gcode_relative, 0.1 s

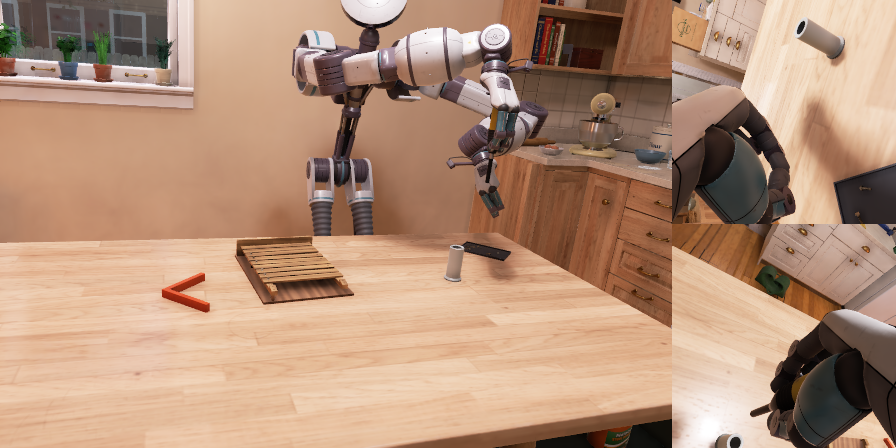R 883 79 381, -14 -3 -99, 96 -25 -13, 19, tips 22 39 153, 34 78 154, 9 80 154. L 709 249 136, 22 44 -87, -89 46 1, 0, tips 24 -51 132, 28 -64 135, 9 -55 80. Base. Camera 2050 -702 539, -91 30 -29, 29 96 8

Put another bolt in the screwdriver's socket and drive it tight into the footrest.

T1 G91 G1 X0.0 Y0.0 Z0.0 A0.0 B0.0 C0.0 S4.8
T2 G91 G1 X-5.3 Y7.4 Z-3.6 A-3.4 B1.6 C0.9 S0.0
